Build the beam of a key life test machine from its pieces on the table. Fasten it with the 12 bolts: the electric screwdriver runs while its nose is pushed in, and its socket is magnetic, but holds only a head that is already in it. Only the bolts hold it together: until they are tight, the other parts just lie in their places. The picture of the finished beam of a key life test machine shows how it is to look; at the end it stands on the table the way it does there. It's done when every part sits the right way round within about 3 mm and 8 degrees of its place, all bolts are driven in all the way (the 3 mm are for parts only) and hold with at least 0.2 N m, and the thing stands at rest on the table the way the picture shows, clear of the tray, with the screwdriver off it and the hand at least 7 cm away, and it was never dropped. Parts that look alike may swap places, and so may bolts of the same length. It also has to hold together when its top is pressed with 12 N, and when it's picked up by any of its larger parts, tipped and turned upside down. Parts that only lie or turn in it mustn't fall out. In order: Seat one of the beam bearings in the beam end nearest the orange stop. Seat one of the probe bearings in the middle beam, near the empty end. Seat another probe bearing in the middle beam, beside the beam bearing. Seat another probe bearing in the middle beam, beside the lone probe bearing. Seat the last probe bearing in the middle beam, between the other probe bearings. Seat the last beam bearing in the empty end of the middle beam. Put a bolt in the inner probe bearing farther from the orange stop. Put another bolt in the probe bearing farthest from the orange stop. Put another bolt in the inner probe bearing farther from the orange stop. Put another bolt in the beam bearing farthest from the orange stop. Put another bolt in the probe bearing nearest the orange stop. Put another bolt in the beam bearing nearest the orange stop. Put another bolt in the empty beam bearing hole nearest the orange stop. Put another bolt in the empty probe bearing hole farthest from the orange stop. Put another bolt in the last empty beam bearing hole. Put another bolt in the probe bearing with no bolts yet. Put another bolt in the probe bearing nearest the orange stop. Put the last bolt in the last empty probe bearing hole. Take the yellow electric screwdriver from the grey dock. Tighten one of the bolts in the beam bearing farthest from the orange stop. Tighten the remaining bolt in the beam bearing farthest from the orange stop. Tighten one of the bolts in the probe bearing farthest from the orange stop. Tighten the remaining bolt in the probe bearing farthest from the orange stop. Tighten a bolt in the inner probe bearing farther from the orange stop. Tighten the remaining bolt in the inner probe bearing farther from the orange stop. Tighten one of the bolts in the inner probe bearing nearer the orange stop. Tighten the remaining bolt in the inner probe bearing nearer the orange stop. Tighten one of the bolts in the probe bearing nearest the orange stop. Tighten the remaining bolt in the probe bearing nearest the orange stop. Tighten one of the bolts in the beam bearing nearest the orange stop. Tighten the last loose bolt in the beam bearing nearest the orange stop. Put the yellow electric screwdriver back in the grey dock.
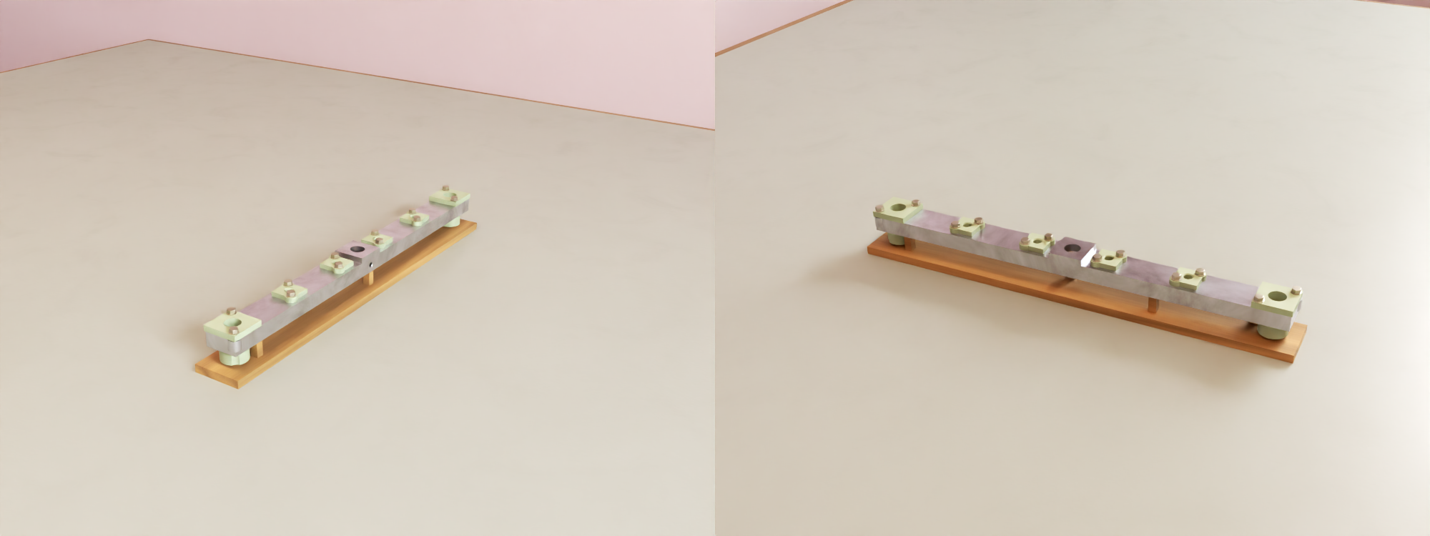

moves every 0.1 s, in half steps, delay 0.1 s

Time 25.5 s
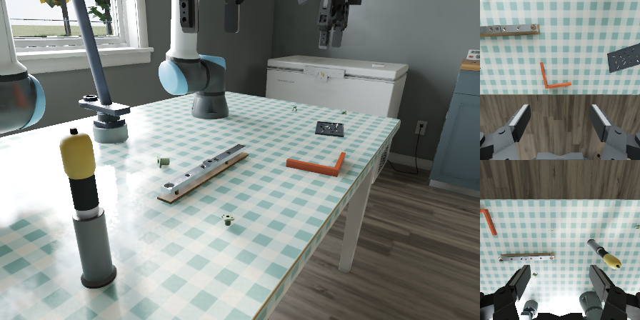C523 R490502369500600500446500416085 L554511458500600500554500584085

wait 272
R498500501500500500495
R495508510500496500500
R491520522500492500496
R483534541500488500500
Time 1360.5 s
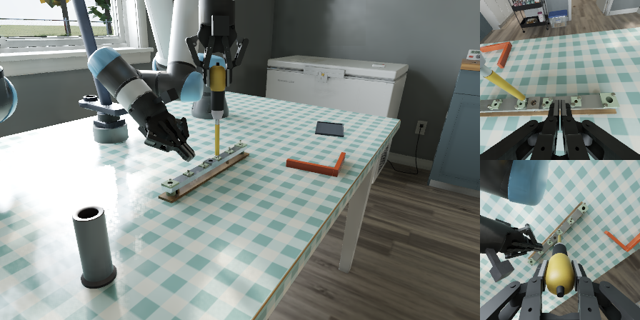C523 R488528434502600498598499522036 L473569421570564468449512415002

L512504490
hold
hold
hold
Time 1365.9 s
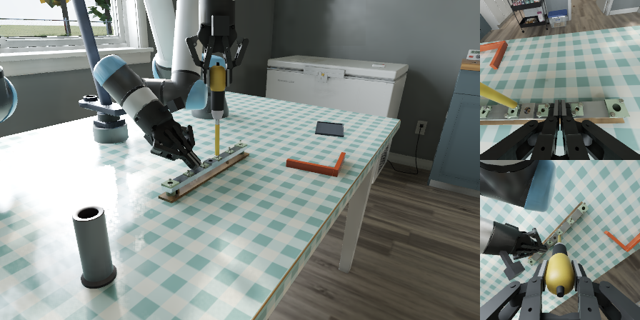C523 R488528434502600498598499522036 L476572419570564467449512415002

L502508499
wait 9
L503508501
L503510501
hold
hold
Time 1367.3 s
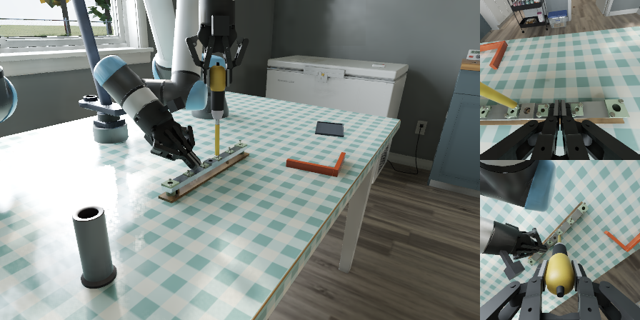C523 R488528434502600498598499522036 L476572419570563467449512415002

hold
hold
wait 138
R500502500
R501506502
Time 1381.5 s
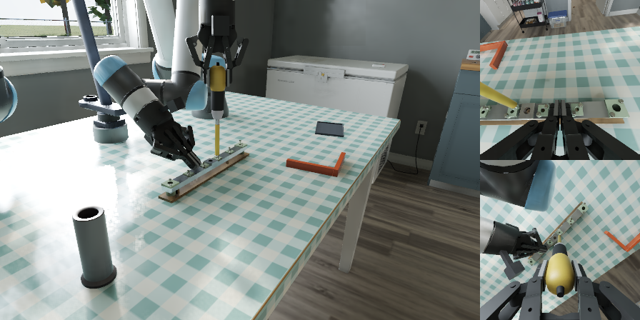C523 R488528434502600498598499522036 L476572419570563467449512415002

R501510502
R501510502
R502510499
hold
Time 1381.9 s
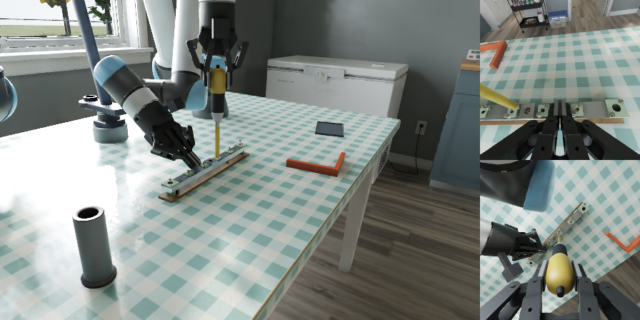C523 R488530434501600498598499522036 L476572419570563467449512415002

hold
R499508498
hold
hold
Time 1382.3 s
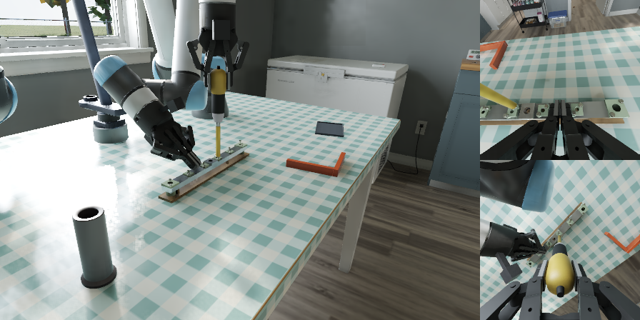C523 R488530434502600499598498522036 L476572419570563467449512415002

hold
R499508498
R499510498
hold
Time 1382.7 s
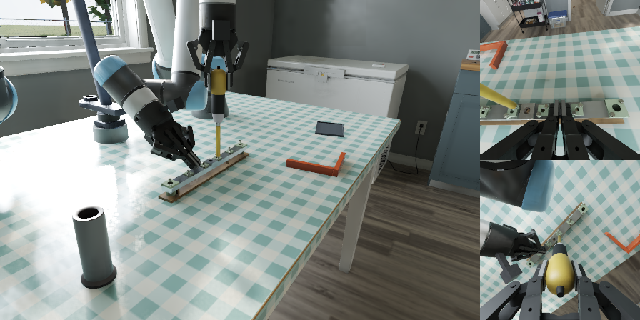C523 R488530434502600499598498522036 L476572419570563467449512415002

hold
hold
hold
hold
R499510498
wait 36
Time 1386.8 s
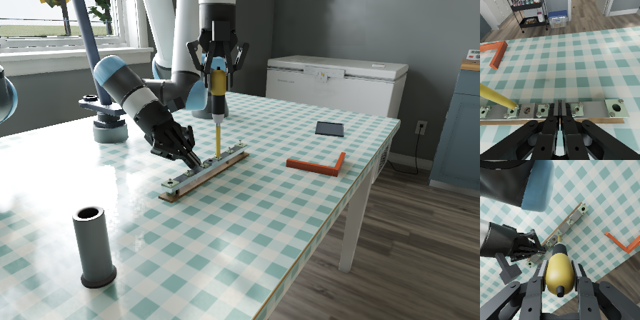C523 R488531434502600499598498522036 L476572419570563467449512415002

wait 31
R497506499
R496502498
R495500496
R494500494
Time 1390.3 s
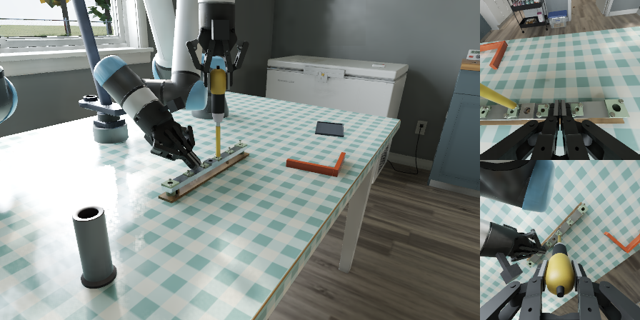C523 R488530434502600499598498522036 L476572419570563467449512415002

R495500496
hold
hold
hold
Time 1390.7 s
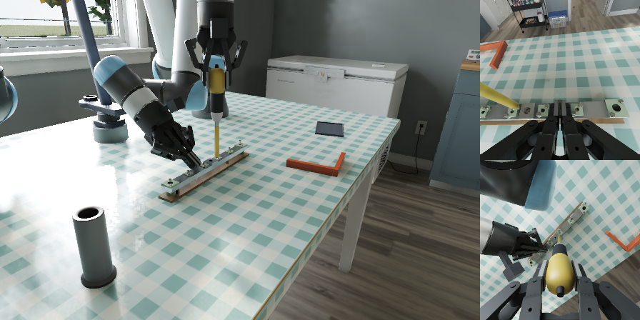C523 R487529433502600499598498522036 L476572419570563467449512415002

hold
hold
hold
hold
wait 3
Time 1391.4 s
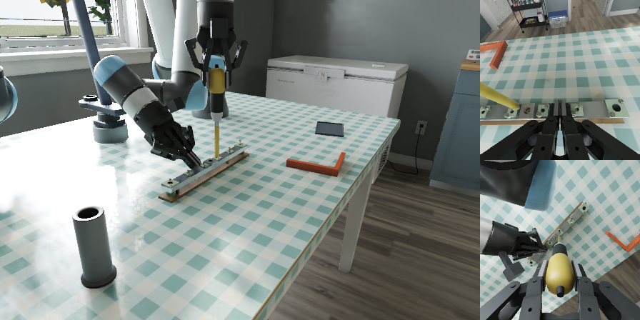C523 R487529433502600499598498522036 L476572419570563467449512415002

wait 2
R502506499
R503508501
hold
R500506500
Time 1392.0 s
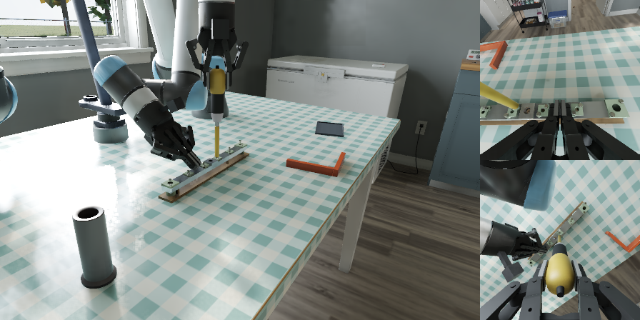C523 R488530433501600499598499522036 L476572419570563467449512415002

R500508500
hold
hold
R501508497
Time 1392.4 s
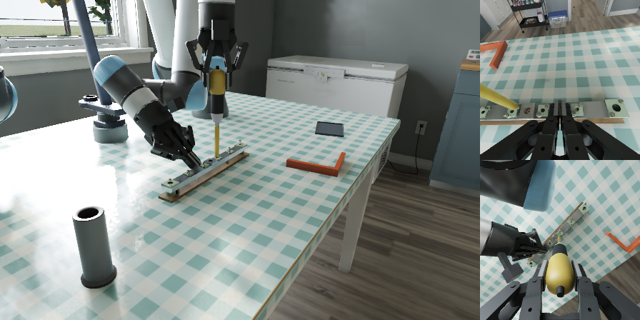C523 R488530434501600499598499522036 L476572419570563467449512415002

hold
hold
R500508500
hold
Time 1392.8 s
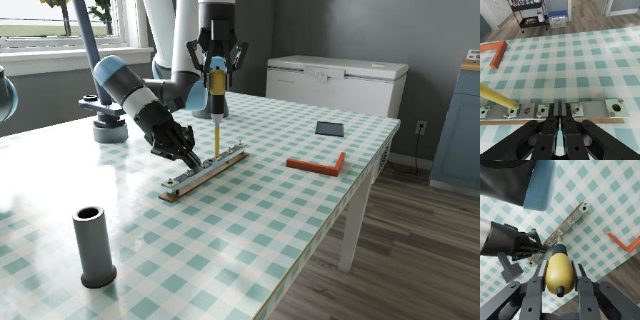C523 R488530433501600499598499522036 L476572419570563467449512415002

hold
hold
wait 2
R500508500
hold
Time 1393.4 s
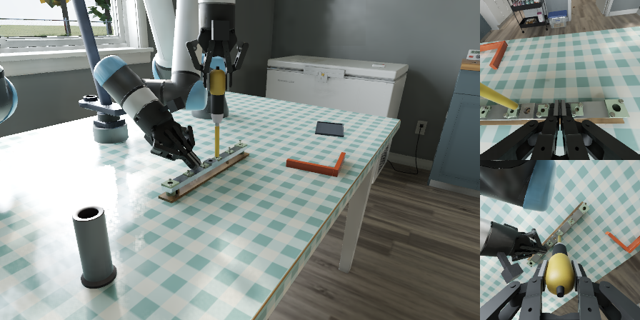C523 R488530433501600499598499522036 L476572419570563467449512415002

hold
R502510499
R502508499
hold
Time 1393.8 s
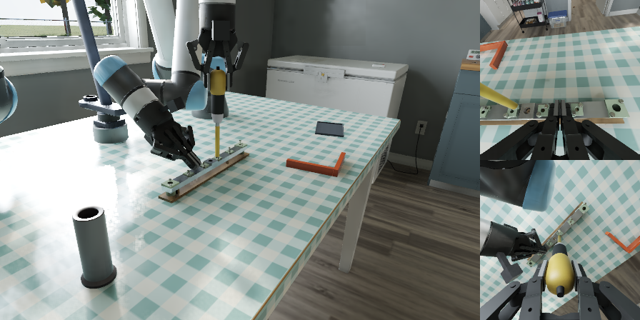C523 R488530434501600499598499522036 L476572419570563467449512415002

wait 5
R500510500
hold
R499508498
hold
hold
hold
hold
R500510500
hold
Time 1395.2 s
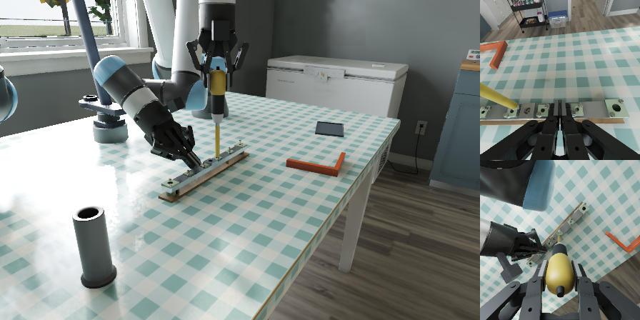C523 R488530434501600499598499522036 L476572419570563467449512415002

R500508500
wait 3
R499510498
hold
hold
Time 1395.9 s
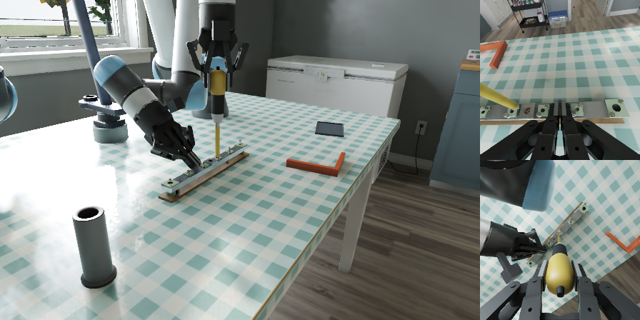C523 R488530434501600499598499522036 L476572419570563467449512415002

R500508500
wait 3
R499510498
hold
hold
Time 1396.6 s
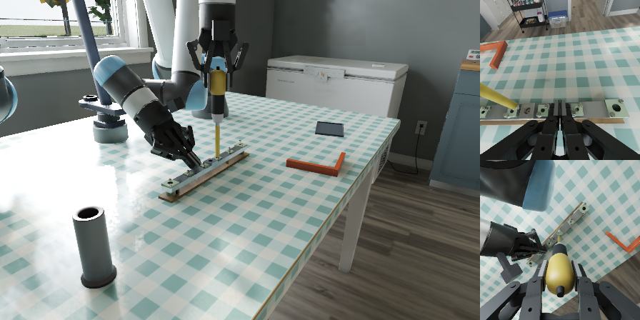C523 R488530434501600499598499522036 L476572419570563467449512415002

R500508500
hold
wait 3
R499510498
hold
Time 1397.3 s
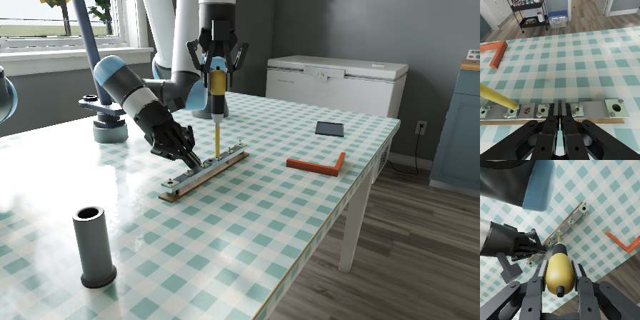C523 R488530434501600499598499522036 L476572419570563467449512415002

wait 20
R500506500
R500500500
R499494498
R499492498
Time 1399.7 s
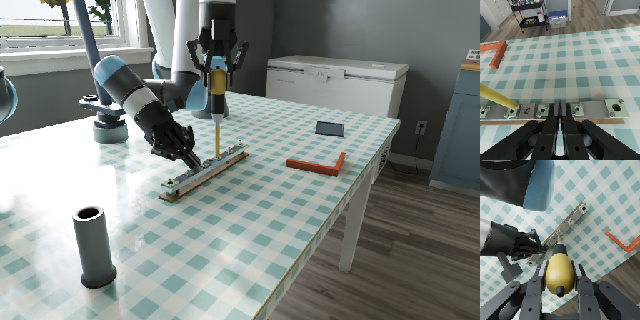C523 R488530434501600499598499522036 L476572419570563467449512415002

R500492500
hold
hold
hold
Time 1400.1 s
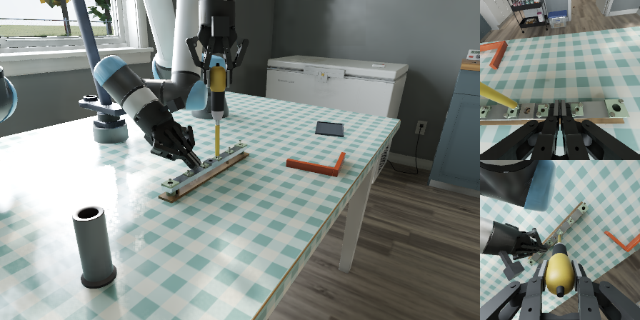C523 R488529434502600498598499522036 L476572419570563467449512415002

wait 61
R500500500
R500504500
R501508502
R503510501
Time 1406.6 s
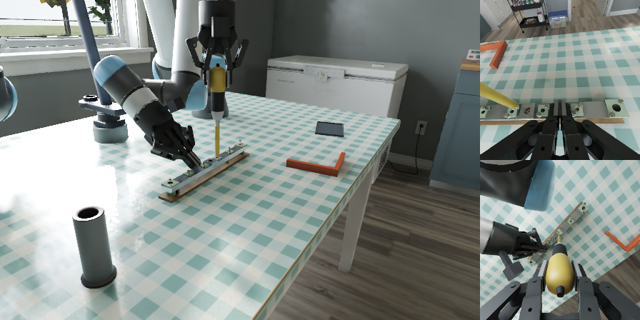C523 R488529434501600498598499522036 L476572419570563467449512415002

R503510501
R500510500
hold
hold
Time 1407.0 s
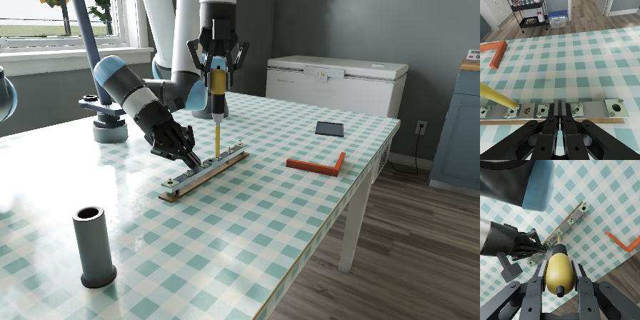C523 R488530434501600498598499522036 L476572419570563467449512415002

hold
R500508500
hold
R500508500
hold
R500510500
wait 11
R500510500
hold
hold
hold
R500508500
hold
hold
R500510500
hold
hold
R500508500
hold
hold
R500510500
hold
hold
R500508500
hold
hold
R500510500
hold
hold
hold
R500508500
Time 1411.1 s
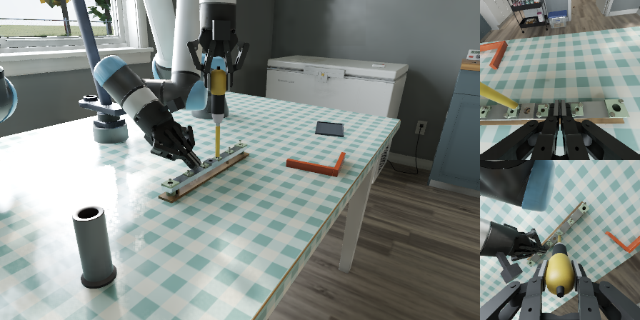C523 R488530434501600498598499522036 L476572419570563467449512415002

hold
hold
R500510500
hold
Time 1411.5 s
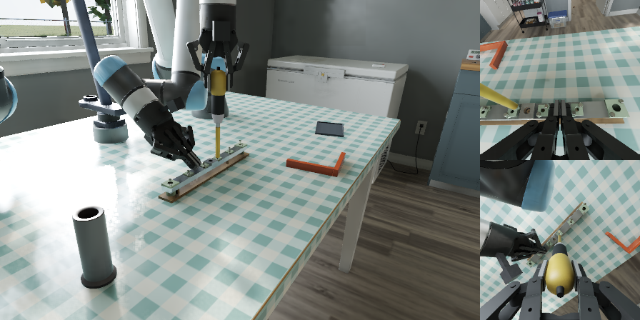C523 R488531434501600499598499522036 L476572419570563467449512415002

hold
hold
hold
R499508498
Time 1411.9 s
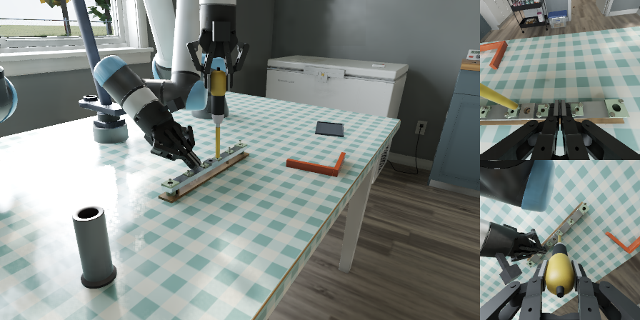C523 R488531434501600499598499522036 L476572419570563467449512415002

R499510498
hold
R500508500
hold
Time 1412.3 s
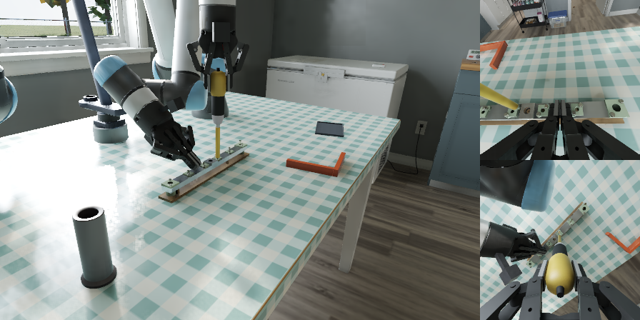C523 R488531434501600499598499522036 L476572419570563467449512415002

hold
hold
hold
hold
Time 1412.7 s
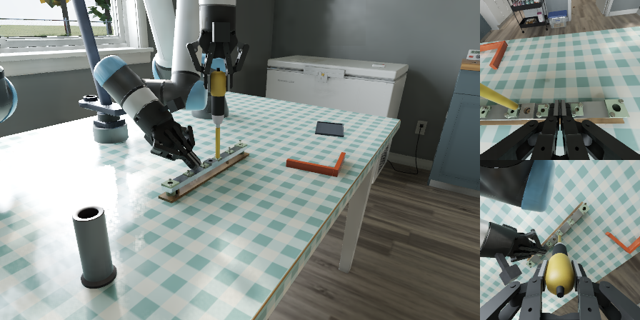C523 R488531434501600499598499522036 L476572419570563467449512415002

hold
hold
hold
hold
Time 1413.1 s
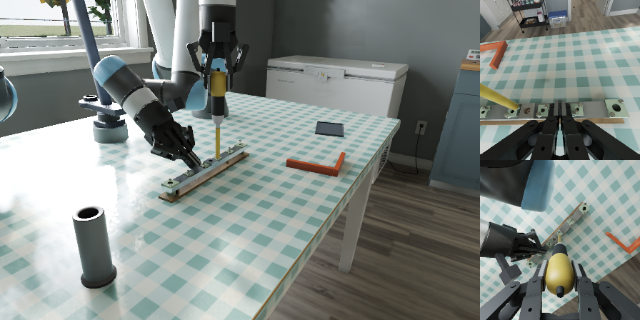C523 R488531434501600499598499522036 L476572419570563467449512415002

hold
hold
hold
hold
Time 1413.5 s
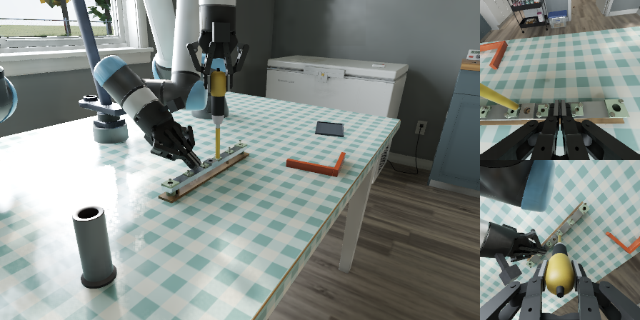C523 R488531434501600499598499522036 L476572419570563467449512415002

hold
hold
hold
hold
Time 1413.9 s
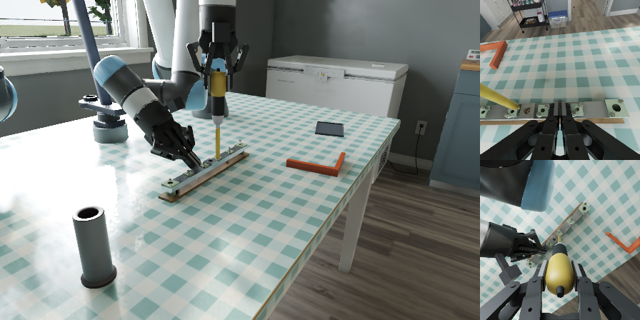C523 R488531434501600499598499522036 L476572419570563467449512415002

hold
hold
hold
R500508500
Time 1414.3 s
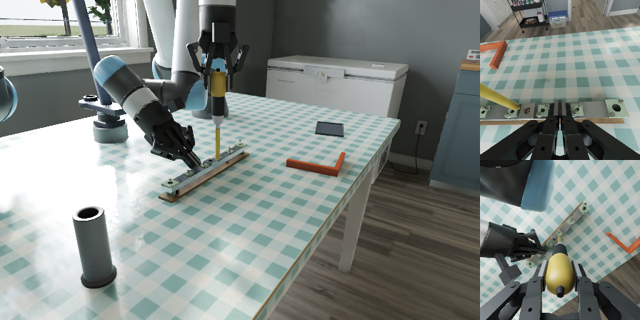C523 R488531434501600499598499522036 L476572419570563467449512415002

hold
R499508498
hold
R500508500
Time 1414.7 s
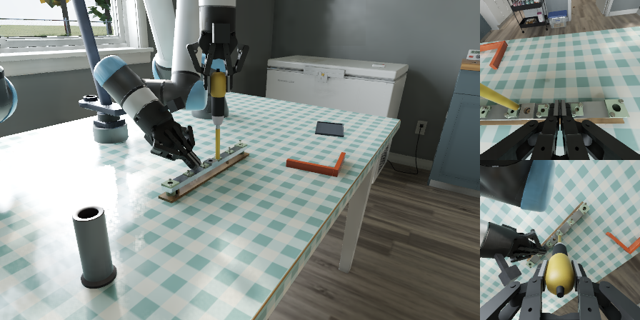C523 R488532434501600499598499522036 L476572419570563467449512415002

R500508500
hold
R501510497
hold
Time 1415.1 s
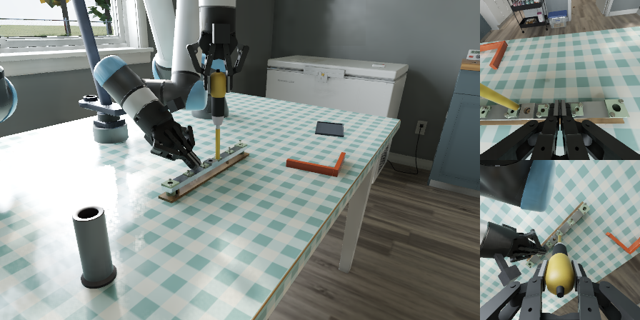C523 R488532434501600499598499522036 L476572419570563467449512415002

R500508500
hold
hold
R499510498
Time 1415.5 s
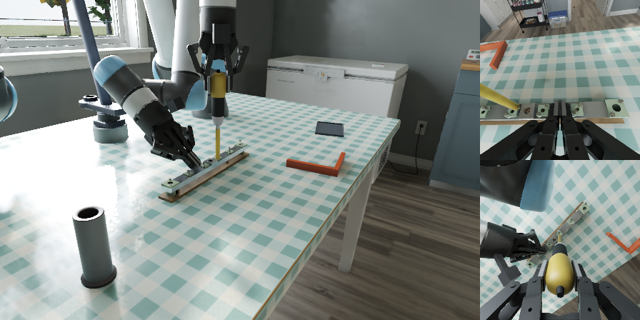C523 R488532434501600499598499522036 L476572419570563467449512415002

hold
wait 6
R500510500
hold
hold
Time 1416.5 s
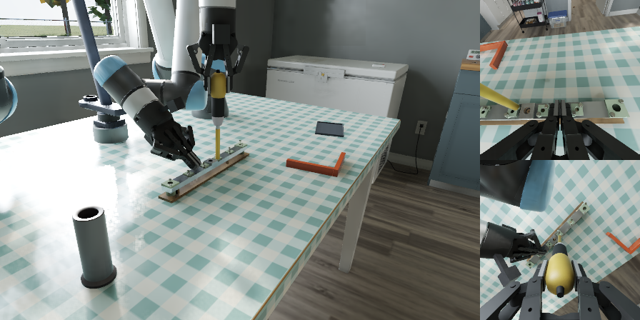C523 R488532434501600499598499522036 L476572419570563467449512415002

hold
hold
hold
hold
hold
hold
hold
R499508498
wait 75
R500506500
R500500500
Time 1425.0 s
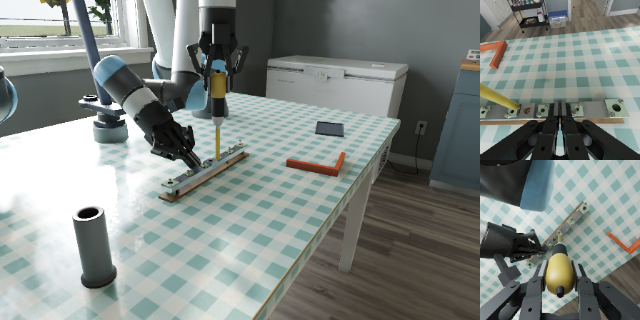C523 R488532434501600499598499522036 L476572419570563467449512415002

R499492498
R498484501
R497476507
R497476514
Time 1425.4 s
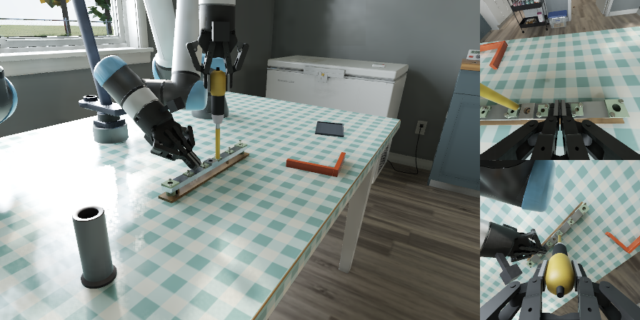C523 R488530434502600499598499522036 L476572419570563467449512415002

R496490519
R495502518
R498506508
hold
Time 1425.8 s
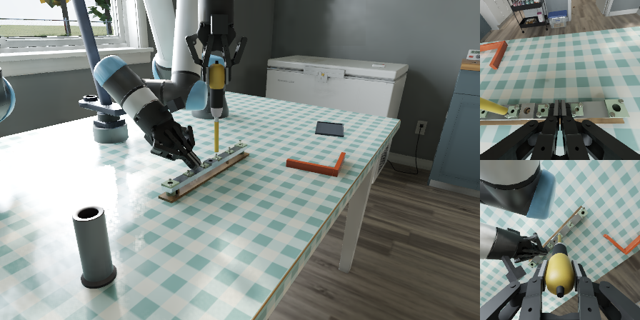C523 R487528438502600498598499522036 L476572419570563467449512415002

hold
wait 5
R500500500
hold
hold
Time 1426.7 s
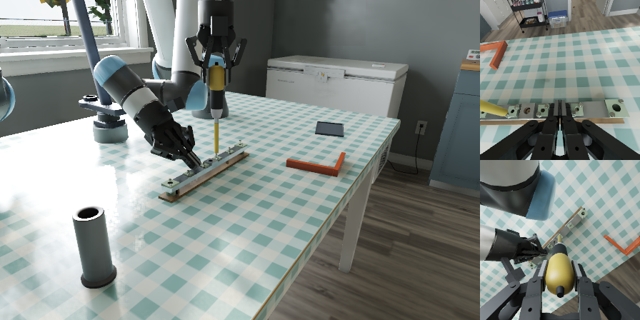C523 R487529438502600498598499522036 L476572419570563467449512415002

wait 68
R498498501
hold
hold
hold
hold
hold
hold
hold
hold
R500502500
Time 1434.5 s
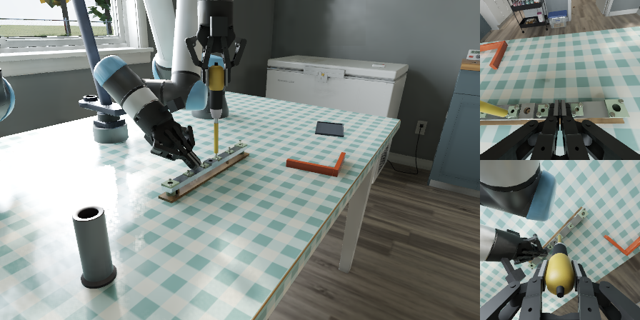C523 R487529438502600498598499522036 L476572419570563467449512415002

R500506500
R500508500
R502510499
hold
